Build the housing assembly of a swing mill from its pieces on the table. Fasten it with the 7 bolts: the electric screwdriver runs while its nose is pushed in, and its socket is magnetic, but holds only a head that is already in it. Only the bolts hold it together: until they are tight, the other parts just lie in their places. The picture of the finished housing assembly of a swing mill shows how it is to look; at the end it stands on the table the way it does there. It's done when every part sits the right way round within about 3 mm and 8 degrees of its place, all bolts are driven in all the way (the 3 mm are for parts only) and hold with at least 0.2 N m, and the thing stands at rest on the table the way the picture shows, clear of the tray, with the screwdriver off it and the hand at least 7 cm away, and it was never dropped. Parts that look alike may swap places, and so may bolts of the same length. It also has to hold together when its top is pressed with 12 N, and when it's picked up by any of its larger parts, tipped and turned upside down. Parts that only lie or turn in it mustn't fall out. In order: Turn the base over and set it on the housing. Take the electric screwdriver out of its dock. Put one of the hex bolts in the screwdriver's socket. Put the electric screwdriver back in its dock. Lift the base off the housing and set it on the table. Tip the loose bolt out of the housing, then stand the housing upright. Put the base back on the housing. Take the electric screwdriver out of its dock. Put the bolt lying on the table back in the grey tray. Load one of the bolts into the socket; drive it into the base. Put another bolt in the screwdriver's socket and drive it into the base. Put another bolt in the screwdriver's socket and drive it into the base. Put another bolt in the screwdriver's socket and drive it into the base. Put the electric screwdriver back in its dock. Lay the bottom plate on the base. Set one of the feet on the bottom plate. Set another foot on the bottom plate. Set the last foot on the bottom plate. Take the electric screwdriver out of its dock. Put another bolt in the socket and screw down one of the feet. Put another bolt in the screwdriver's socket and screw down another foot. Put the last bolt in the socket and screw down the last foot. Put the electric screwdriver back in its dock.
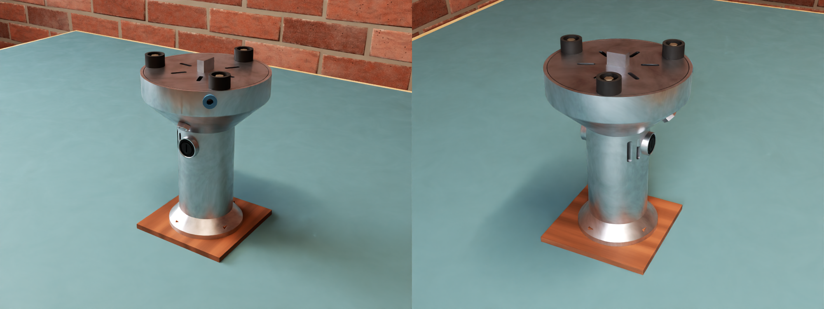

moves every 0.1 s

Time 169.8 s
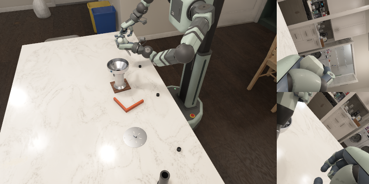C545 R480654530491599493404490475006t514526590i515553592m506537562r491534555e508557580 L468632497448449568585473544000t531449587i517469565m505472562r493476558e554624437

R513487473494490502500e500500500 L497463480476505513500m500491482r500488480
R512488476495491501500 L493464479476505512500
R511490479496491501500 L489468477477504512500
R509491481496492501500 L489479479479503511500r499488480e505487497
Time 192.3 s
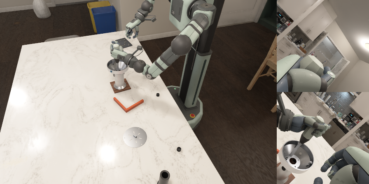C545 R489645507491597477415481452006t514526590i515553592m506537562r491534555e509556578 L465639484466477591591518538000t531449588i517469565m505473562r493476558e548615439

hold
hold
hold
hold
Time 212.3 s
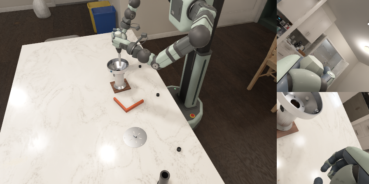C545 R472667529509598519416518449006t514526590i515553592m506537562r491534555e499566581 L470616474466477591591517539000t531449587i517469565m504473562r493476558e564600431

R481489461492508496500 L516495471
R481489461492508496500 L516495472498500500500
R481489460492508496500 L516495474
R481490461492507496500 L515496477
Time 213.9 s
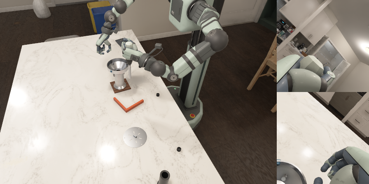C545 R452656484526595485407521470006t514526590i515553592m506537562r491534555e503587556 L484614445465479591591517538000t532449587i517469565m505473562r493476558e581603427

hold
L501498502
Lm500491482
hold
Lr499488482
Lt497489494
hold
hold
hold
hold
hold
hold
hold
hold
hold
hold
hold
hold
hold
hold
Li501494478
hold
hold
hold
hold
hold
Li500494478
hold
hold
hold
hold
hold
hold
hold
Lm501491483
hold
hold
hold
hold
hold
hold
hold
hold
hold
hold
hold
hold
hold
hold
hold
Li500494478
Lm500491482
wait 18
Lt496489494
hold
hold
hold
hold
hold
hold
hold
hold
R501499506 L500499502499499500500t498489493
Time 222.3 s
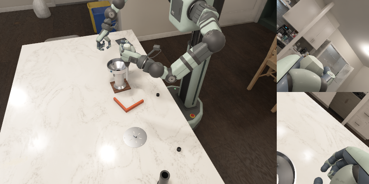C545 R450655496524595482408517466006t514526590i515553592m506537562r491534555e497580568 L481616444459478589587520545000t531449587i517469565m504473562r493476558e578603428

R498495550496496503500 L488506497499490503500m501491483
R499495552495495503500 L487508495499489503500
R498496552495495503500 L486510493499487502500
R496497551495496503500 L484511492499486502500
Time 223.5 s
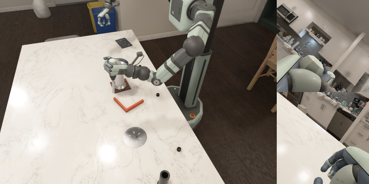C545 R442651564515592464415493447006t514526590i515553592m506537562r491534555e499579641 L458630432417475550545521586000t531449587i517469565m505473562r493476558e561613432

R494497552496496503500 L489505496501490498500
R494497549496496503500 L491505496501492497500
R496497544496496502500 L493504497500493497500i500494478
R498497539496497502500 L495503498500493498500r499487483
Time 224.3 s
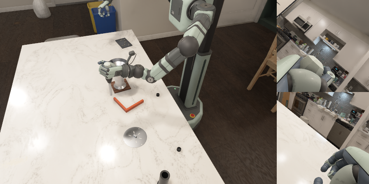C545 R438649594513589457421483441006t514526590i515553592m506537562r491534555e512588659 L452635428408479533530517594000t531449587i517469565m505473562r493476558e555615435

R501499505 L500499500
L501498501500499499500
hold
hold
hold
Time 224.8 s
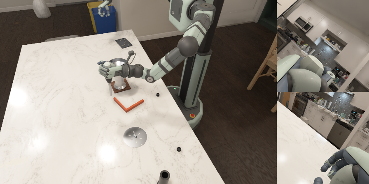C545 R438649595513589457421483441006t514526590i515553592m506537562r491534555e512589659 L451635428407479532529517594000t531449587i517469565m505473562r493476558e555615435

Lr499488482
B499504500
B497512500
B494521500
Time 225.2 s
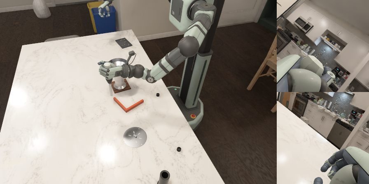C545 R439650593513589456421483441006t514526590i515553592m506537562r491534555e513589658 L452635427407480532529517594000t531449587i517469565m505473562r493476558e556615433

B492529501
B491537501
B489544501
L501499499500501500500 B487550501
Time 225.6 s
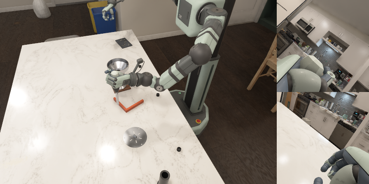C545 R447649578513589457421483441006t514526590i515553592m506537562r491534555e522589643 L462635412407479532529517594000t531449587i517469565m505473562r493476558e565615419

B486555501
B485559501
B484562501
B483565502
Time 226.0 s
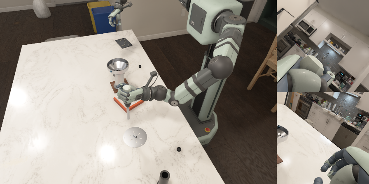C545 R463649552513589457422483440006t514526590i515553592m506537562r491534555e536589620 L478635386408479532529517594000t531449587i517469565m505473562r493476558e580615396

B482566502
B482566501
B483565501
B484563501
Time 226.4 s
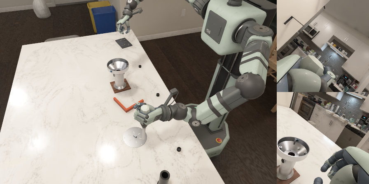C545 R479649525513589457422483440006t514526590i515553592m506537562r491534555e551589594 L495635359408479532528517594000t531449587i517469565m505473562r493476558e596615370

B485559501
B486555501
B487549501
L501498503 B489543501
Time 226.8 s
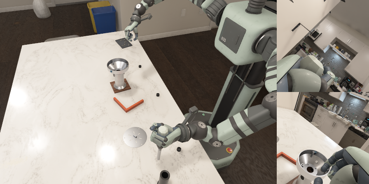C545 R491649506514589457422483440006t514526590i515553592m506537562r491534555e564589572 L507635340407479531528517594000t531449587i517469565m505473562r493476558e610615348

B491535501
B493529501
B495520500
B497512500
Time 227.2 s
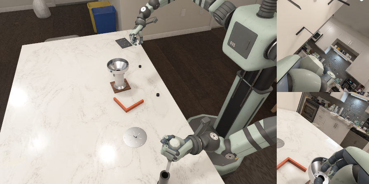C545 R498649494514589457422483440006t514526590i515553592m506537562r491534555e571589561 L515635328407479531528517595000t531449587i517469565m505473562r493476558e618615337

Lr500488482
Lm501491483
hold
hold
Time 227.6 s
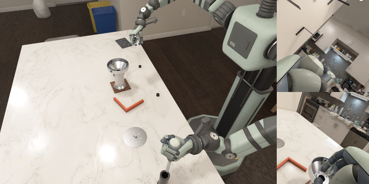C545 R498649494514589457422483440006t514526590i515553592m506537562r491534555e572589560 L514635328407479531528517594000t531449587i517469565m505473562r493476558e618615336

hold
hold
hold
hold
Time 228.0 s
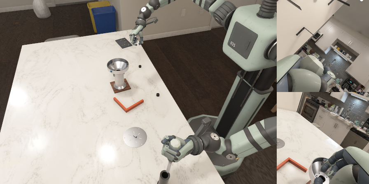C545 R498649494514589457422483440006t514526590i515553592m506537562r491534555e572589560 L515635328407479531528517595000t531449587i517469565m505473562r493476558e618615336

hold
Li500494478r499488482
hold
Lm500491483
hold
hold
hold
hold
Lt497489494r499488481
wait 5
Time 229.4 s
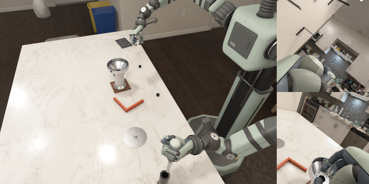C545 R498649494514589457422483440006t514526590i515553592m506537562r491534555e572589560 L515635328407479531528517595000t531449588i517469565m505473562r493476558e618615336

L498503501
L495507501
L493510501
L493509501500501499500
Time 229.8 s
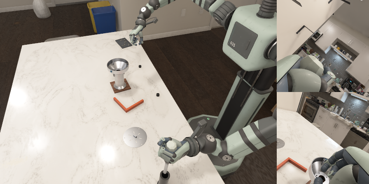C545 R498649494514589457422483440006t514526590i515553592m506537562r491534555e572589560 L512639328407479532528517594000t531449588i517469565m505473562r493476558e615617338

L495508501
L496505501
hold
hold
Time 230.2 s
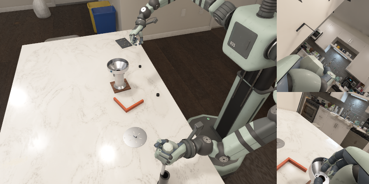C545 R498649494514589457422483440006t514526590i515553592m506537562r491534555e572589560 L510641328408479532529516594000t531449588i517469565m505473562r493476558e613620339

hold
hold
L501499500
hold
hold
Lr499488482
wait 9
L503499501
L504500501
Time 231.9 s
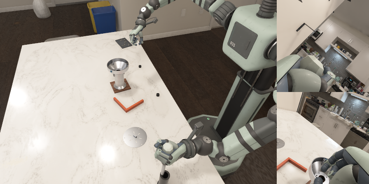C545 R498649494514589457422483440006t514526590i515553592m506537562r491534555e572589560 L510641328408479532529516594000t531449588i517469565m505473562r493476558e613620339

L505501501499500500500
L506502502m501491482
L506502502499500499500i501494478
L505502501
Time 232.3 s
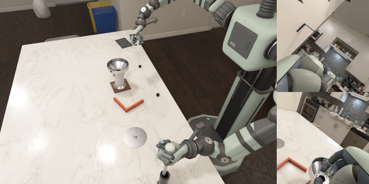C545 R498649494514589457422483440006t514526590i515553592m506537562r491534555e572589560 L512643329407480532529517594000t531449588i517469565m505473562r493476558e614620339

L504501501
L503503501
L502503501
L501503501
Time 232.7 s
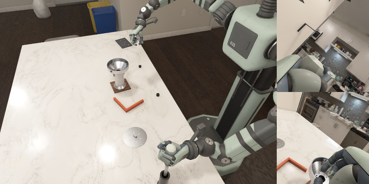C545 R498649494514589457422483440006t514526590i515553592m506537562r491534555e572589560 L513644329407480532529517594000t531449588i517469565m505473562r493476558e614621339

L501503500i500494478m500491482
L501503500
L501502501r500488482
L501500501
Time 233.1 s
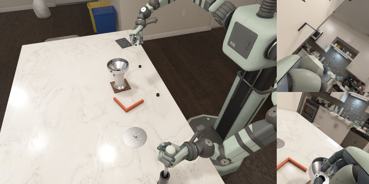C545 R498649494514589457422483440006t514526590i515553592m506537562r491534555e572589560 L513646329407480532529517594000t531449588i517469565m505473562r493476558e613623340

hold
hold
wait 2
L501504500
L501512500
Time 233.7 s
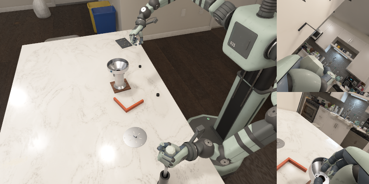C545 R498649494514589457422483440006t514526590i515553592m506537562r491534555e572589560 L513647329407480532529517594000t531449588i517469565m505473562r493476558e613624341

L501520501
L501525502
L502526501r499488482
L502524500
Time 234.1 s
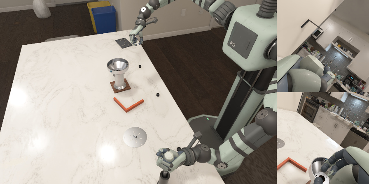C545 R498649494514589457422483440006t514526590i515553592m506537562r491534555e572589560 L513658329408480532529517594000t531449588i517469565m505473562r493476558e610633345

L502519500
L501513500
L501507500
L501503501
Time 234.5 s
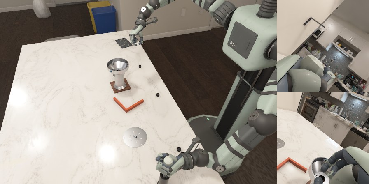C545 R498649494514589457422483440006t514526590i515553592m506537562r491534555e572589560 L513665329408480532529517594000t531449588i517469565m505473562r493476558e609640350

hold
hold
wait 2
L502499500
L502501500
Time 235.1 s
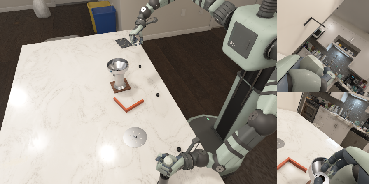C545 R498649494514589457422483440006t514526590i515553592m506537562r491534555e572589560 L513666329407480532529517594000t531449588i517469565m505473562r493476558e609640350

L501503500
L501504500m501491483
L501504501
L502504501
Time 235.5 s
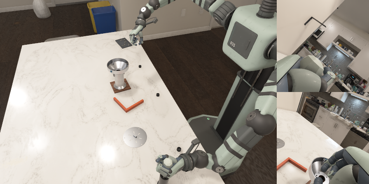C545 R498649494514589457422483440006t514526590i515553592m506537562r491534555e572589560 L513668328407480532529517594000t531449588i517469565m505473562r493476558e609642352

L502498501
L501496501
hold
hold
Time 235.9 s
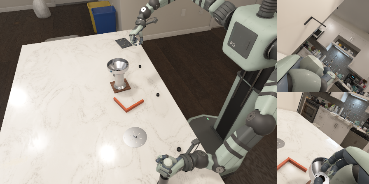C545 R498649494514589457422483440006t514526590i515553592m506537562r491534555e572589560 L513668328408480532529517594000t531449588i517469565m505473562r493476558e609642351

Li500494478m500491483
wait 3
Lt498489494
hold
hold
Lt498497499i501497491m500496494r499496494
Lt498499500i500499495
Lt497510509i500499513m500497502r499497497
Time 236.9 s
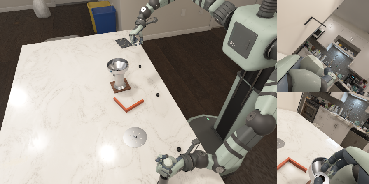C545 R498649494514589457422483440006t514526590i515553592m506537562r491534555e572589560 L513668328407480532529517594000t531452590i517468567m504472564r492475560e609642351

L501499501500500500500t493529516i501483534m500483527r499493518
Lt487547515i503452539m499456541r498472538
Lt489543508i502449526m499449536r497445540
Lt492532500i500461505m499458517r499447526
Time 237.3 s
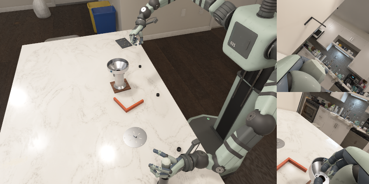C545 R498649494514589457422483440006t514526590i515553592m506537562r491534555e572589560 L513668328408480532529518594059t520497607i519423608m504429605r490440602e609642352

Lt493521495i498482496m499480502
Lt493511497m500487500r500486499
Lt495505498r500490498
Lm500493500
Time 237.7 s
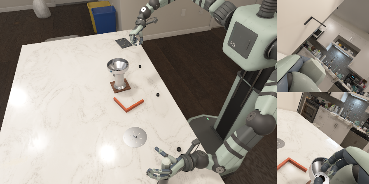C545 R498649494514589457422483440006t514526590i515553592m506537562r491534555e572589560 L513668328408480533529518594081t513512603i517412604m503412606r490413603e609642352

Li500499500
Lt500499500
hold
hold
hold
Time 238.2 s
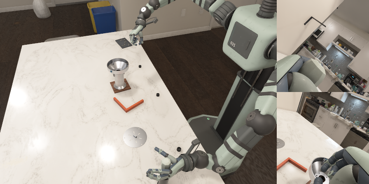C545 R498649494514589457422483440006t514526590i515553592m506537562r491534555e572589560 L513668328408480533529518594081t513510603i517411604m503410606r490410602e609642351

hold
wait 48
L503499500t500499501i500501501m500501500r500501500
L509501497t500500501i500501500r499500500
L518504494t500499501m500502500r500501500
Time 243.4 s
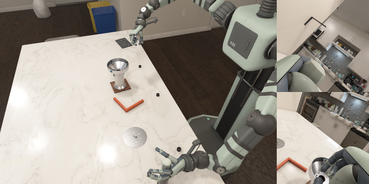C545 R498649494514589457422483440006t514526590i515553592m506537562r491534555e572589560 L514668328408480533529518594081t513510603i517412604m503410606r490411602e610642351

L528506490
L537505486i500500501r500501500
L543499485t500499500
L544490488499501499500t500495501i500506501m500501500r500502500
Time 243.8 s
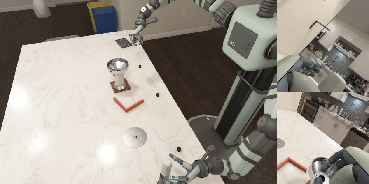C545 R498649494514589457422483440006t514526590i515553592m506537562r491534555e572589560 L529670322407480532529517594081t513509604i517412604m503412606r489412602e618640344

L533475499496505495500t500492501i500509501m500505500r500505500e527463470
L517463513491509491500t500490501i500510500m500508500r500508500e531451470
L500460526488513488500t500489500m500510500r500510500
L488462534485516487500t499489500i500506499m500511500r500511500
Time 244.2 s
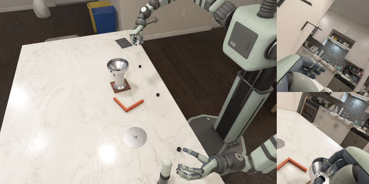C545 R498649494514589457422483440006t514526590i515553592m506537562r491534555e572588560 L538659325409493541539522589067t513500605i517423606m503418606r490418602e630621332

L483469538483517486500t499490500i500507500m500511500r500511500
L481474540482518485500t500490500i500510500m500512500r500511500
L482480539481518486500t500495500i500510500m500511500r500511500
L483483538481518487500t500497500i500504500m500505500r500505500e494466504
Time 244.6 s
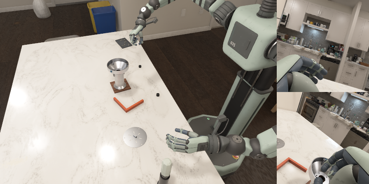C545 R498649494514589457422483440006t514526590i515553592m506537562r491534555e572588560 L530647345427528562568532566041t513488605i517434606m503433606r490433602e633602331

L483485538480517487500t500497500i500504500m500504500r500504500
L483486539480517487500
L484489539480516488500t500497499i500503499m500502499
L483491539479516489500t501487498i500508499m500505499
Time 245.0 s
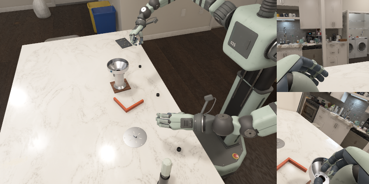C545 R498649494514589457422483440006t514526590i515553592m506537562r491534555e572588560 L523643360449556565586533539036t513485605i517437606m503437606r490436602e626586336

L483496539479516489500t500499500i501500500m500501500
L482498540478515488500m500499500
L482500540478514488500
L484502540478514489500i500498500
